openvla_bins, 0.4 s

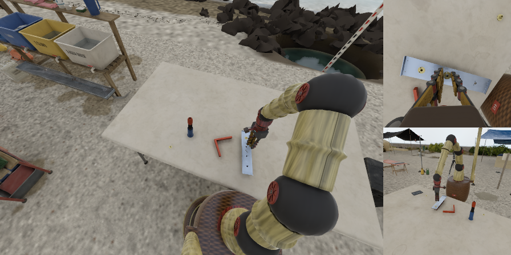R 388 110 932, 4 64 76, 19 75 -64, 21. Base. Camera 948, 0 -53 -85

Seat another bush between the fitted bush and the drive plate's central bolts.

118 131 146 125 119 116 34 128 128 128
